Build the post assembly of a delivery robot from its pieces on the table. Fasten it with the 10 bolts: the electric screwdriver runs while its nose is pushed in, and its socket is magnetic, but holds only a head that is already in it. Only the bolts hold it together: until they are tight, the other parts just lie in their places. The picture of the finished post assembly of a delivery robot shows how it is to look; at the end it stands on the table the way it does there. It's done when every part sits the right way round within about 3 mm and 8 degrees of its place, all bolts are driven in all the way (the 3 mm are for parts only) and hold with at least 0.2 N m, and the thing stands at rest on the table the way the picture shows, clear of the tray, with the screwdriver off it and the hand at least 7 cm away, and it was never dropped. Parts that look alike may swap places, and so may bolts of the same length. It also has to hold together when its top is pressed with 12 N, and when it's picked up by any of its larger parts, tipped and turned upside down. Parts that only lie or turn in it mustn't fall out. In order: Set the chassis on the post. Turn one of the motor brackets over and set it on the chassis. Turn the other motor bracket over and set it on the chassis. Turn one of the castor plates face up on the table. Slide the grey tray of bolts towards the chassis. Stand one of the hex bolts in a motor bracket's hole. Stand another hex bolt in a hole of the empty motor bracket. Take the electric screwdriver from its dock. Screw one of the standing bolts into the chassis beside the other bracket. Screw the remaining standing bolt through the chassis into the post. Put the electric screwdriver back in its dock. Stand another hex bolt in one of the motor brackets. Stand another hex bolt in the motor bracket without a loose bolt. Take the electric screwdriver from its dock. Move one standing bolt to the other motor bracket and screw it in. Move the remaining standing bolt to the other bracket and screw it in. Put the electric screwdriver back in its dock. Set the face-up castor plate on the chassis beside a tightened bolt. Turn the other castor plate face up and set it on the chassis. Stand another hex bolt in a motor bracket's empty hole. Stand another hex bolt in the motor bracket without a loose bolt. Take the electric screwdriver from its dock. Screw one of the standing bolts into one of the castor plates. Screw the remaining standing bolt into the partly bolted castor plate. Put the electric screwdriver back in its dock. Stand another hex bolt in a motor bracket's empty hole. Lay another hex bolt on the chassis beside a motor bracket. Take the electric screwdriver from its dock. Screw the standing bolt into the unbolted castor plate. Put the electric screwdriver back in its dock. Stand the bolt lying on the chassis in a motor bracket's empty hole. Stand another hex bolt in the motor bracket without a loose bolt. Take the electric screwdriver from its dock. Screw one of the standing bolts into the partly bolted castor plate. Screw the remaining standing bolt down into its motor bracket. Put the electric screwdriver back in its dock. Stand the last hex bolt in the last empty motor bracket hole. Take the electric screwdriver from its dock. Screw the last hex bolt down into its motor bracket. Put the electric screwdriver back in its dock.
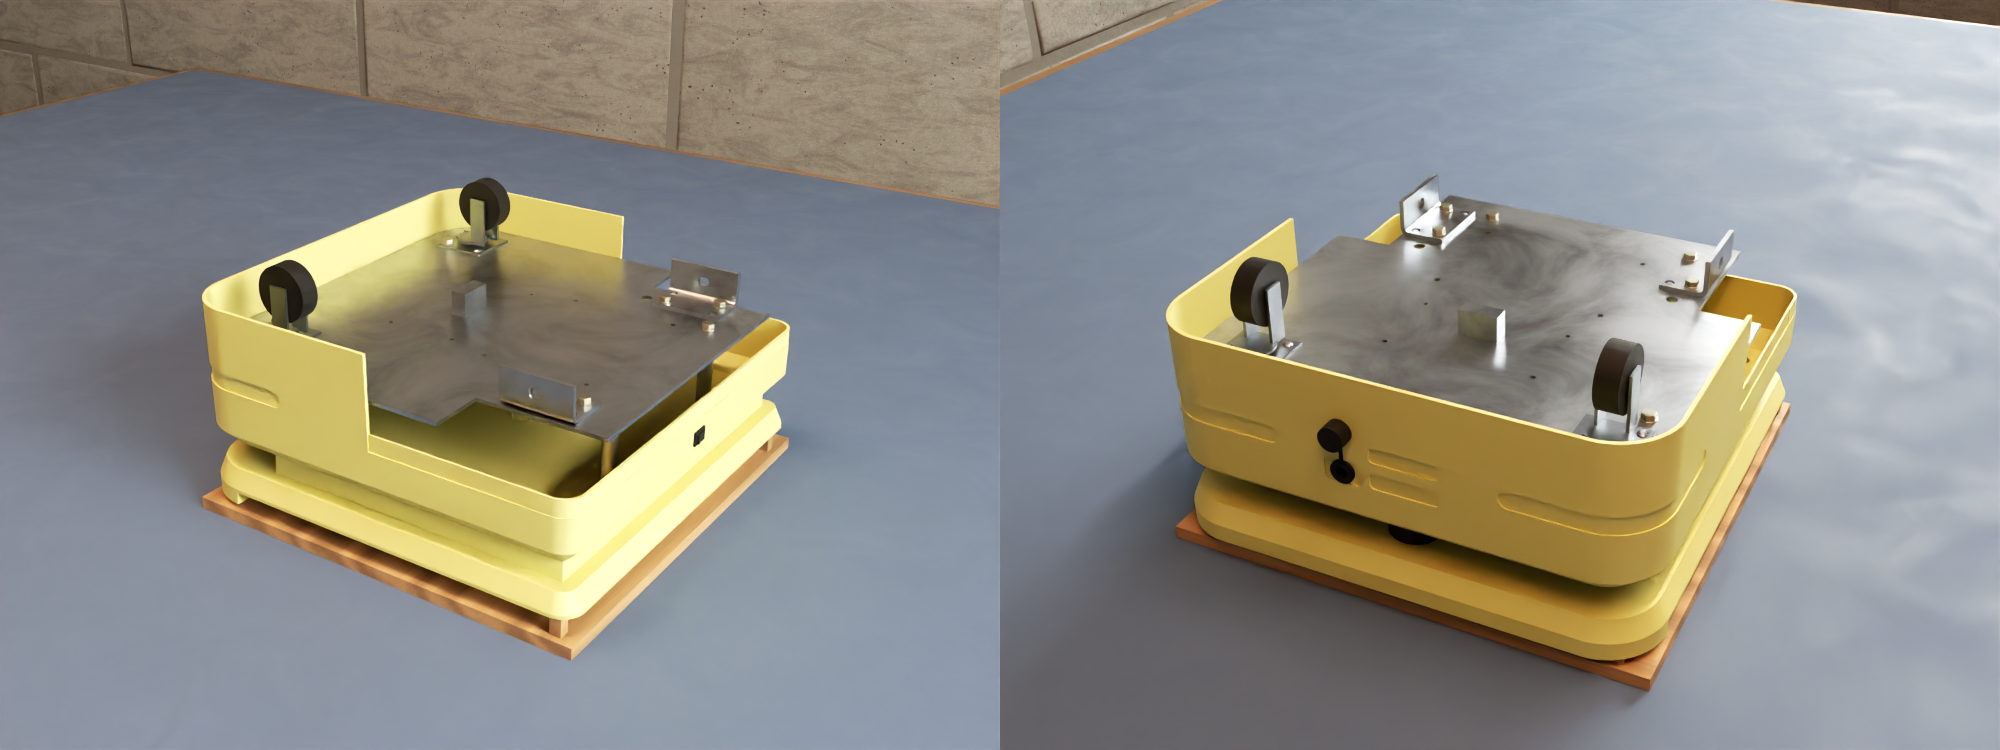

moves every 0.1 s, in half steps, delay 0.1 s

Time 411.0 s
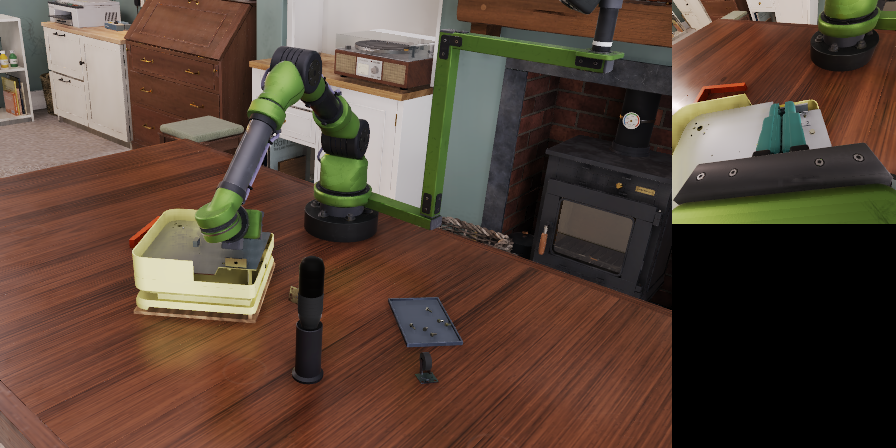C524 R464627533507542591600500492006e486553535

hold
R500500500500500500514
R500500500500500500504
hold
R498482493
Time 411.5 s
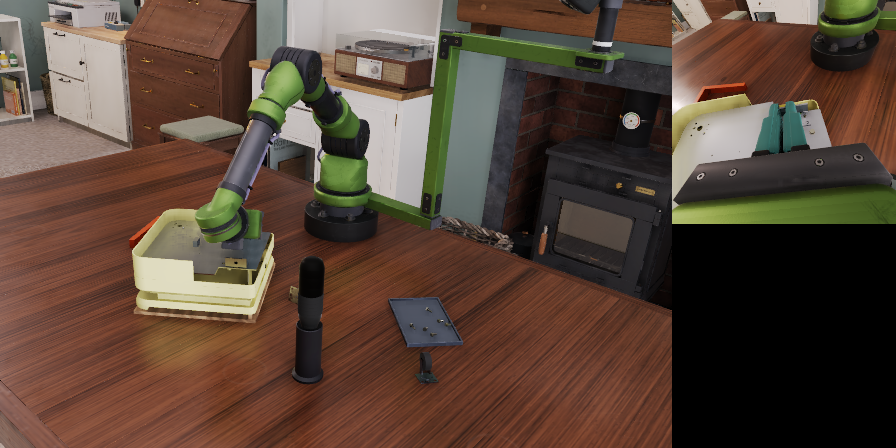C524 R464627533507542591600500492014e486553535

R499460485
R503454469489500502500
R508462456475500503540
R515470444467500502540
R520474437464500503540
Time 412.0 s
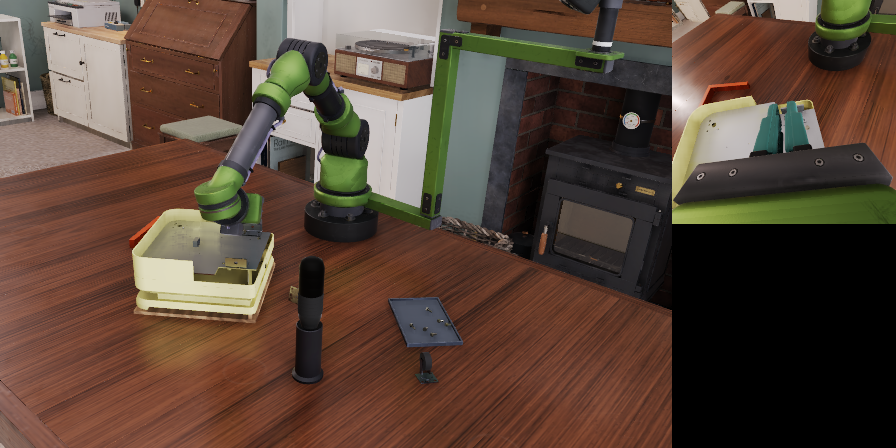C524 R464619527507550587600501492010e489549537

R523476434463500503540
R524480432463500503540
R523482430463500503529
R526482428463500503500
R526482428463502503500
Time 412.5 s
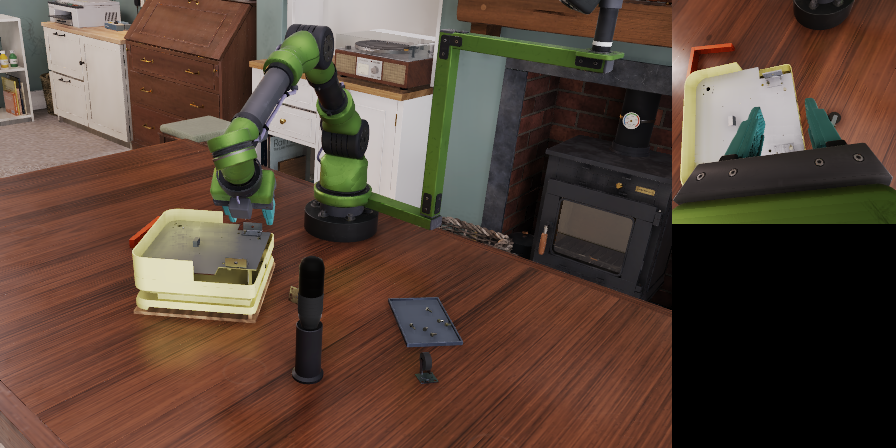C524 R470613509505576565600501492060e491544541

R528482427464502503500
R528484427464500505500
R530484428462500504500
R530482428461500502500
R530482428463500503500
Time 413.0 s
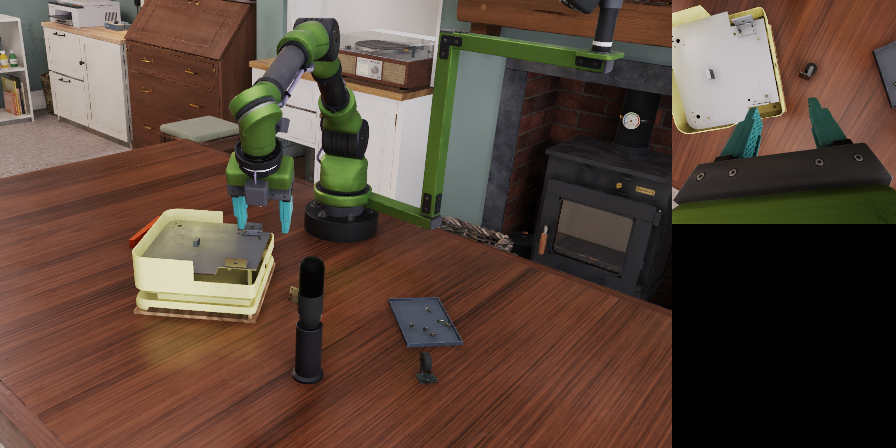C524 R477608490502593536600502491060e494541543

R530482428463500503500
R532482429463500503500
R534482429463500503500
R536482430462500504500
R535480432462500504500
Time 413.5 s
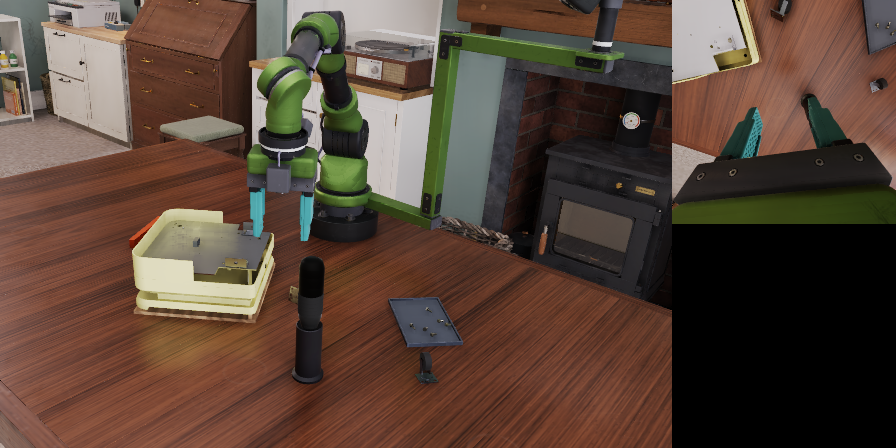C524 R486603471499600503600501491060e497538545

R535480432463500503500
R535482436465500501500
R530484445469500503500
R522486459475500503500
R517490472482500502500
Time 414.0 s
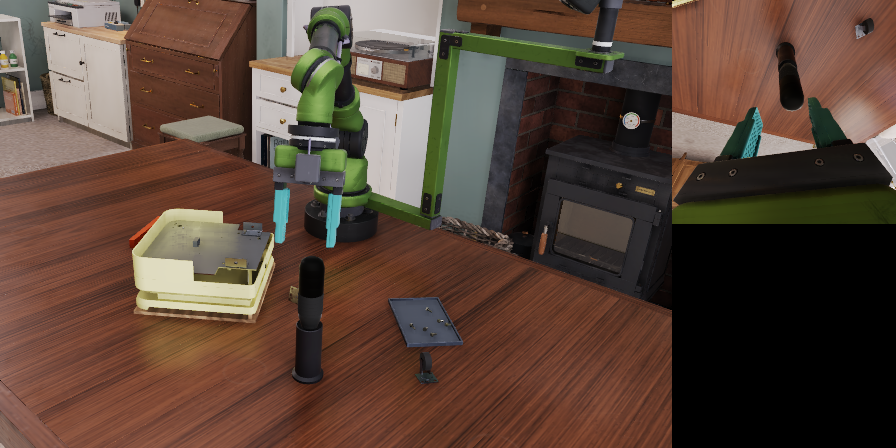C524 R495598453496596471599501490060e501536547

R510494485
hold
hold
hold
Re508498501
hold
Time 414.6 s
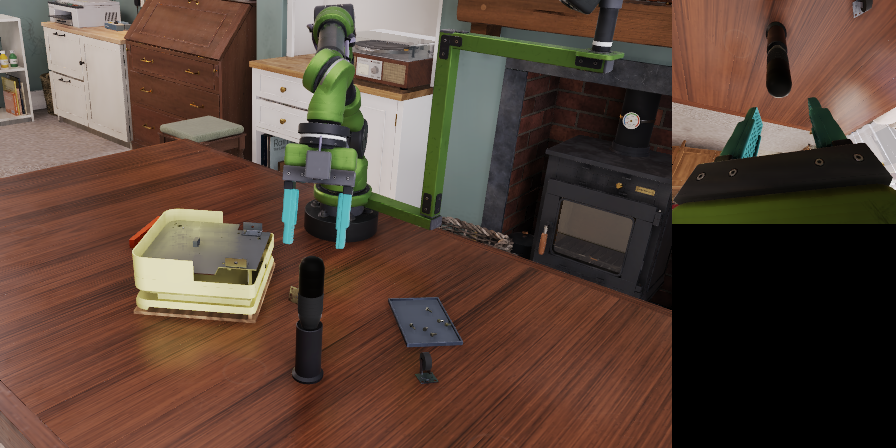C524 R497597449495593464599501490060e502536548

R500500500
hold
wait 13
R500502500
R500520500
R497544501
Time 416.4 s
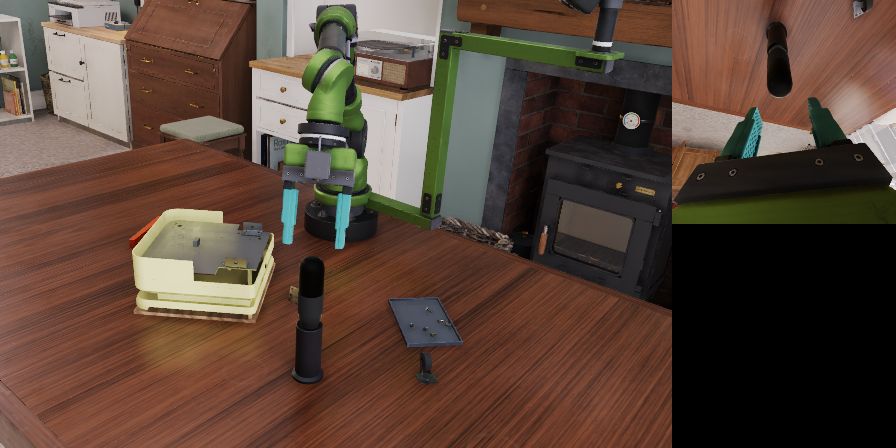C524 R497597449495593464599501490060e503536548

R497564501501500498500
R499572502
R499564502
R500548500
R500526500
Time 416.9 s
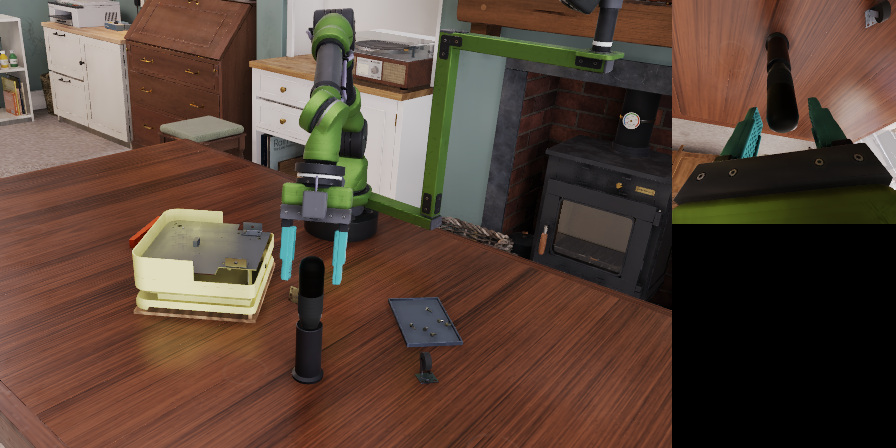C524 R497612450496593464600500490060e502538545

R500510500
hold
hold
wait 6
R500500500502498501460
R500500500502498501460
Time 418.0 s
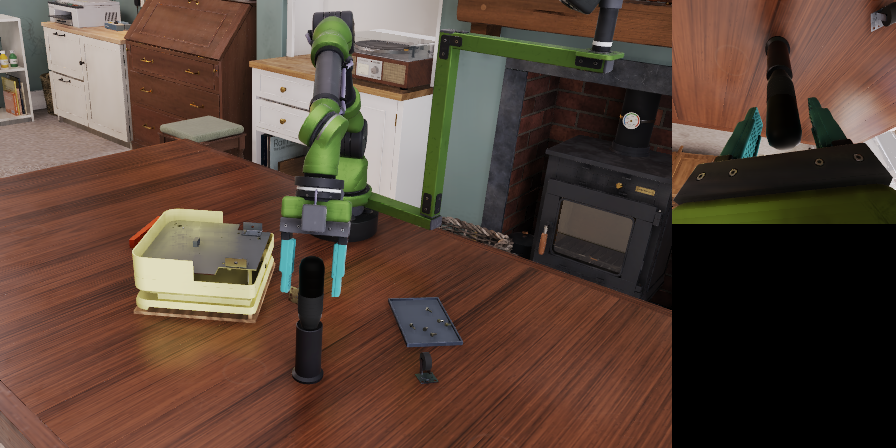C524 R497616450496593464599500490060e502538544

R500500500500500500460
hold
R500500500500500500460
R500500500500500500460
hold
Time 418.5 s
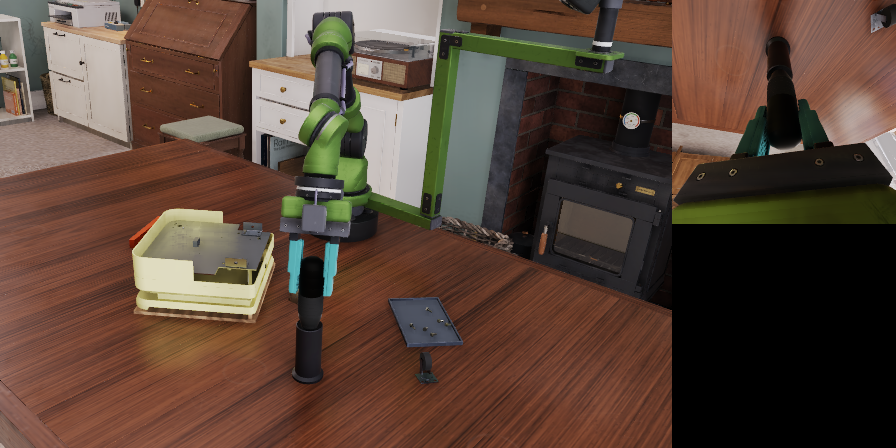C524 R497616450496594465600500491037e502539544

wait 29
R500488500
R500464500
R500432500
R500406500
R498396499500502500500
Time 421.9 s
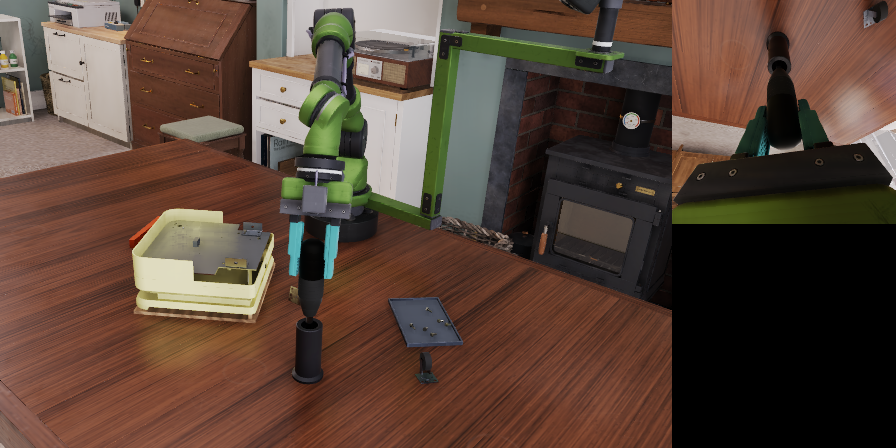C524 R496607450496594465600500490037e502537546

R492398503503506499500
R479418515507514498500
R457448535513522499500
R442474550517530500500
R435488558519534501500
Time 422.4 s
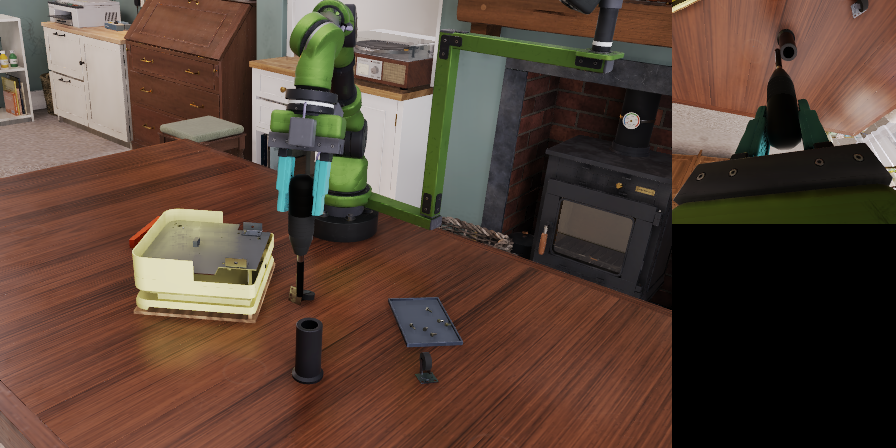C524 R490586455493596473598501478037e503536548

R434492560518534503500
R433496562518534505500
R434500565518534505500
R435500567518534505500
R439504564515532506500
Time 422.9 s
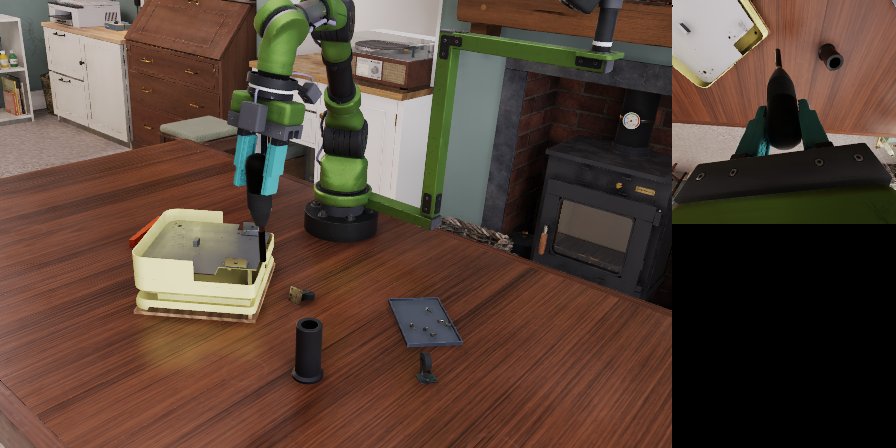C524 R473585471485598492586509450037e501534551

R448510557512530507500
R463518546510522506500
R480524529507514503500
R494522515504506501500
R500512506
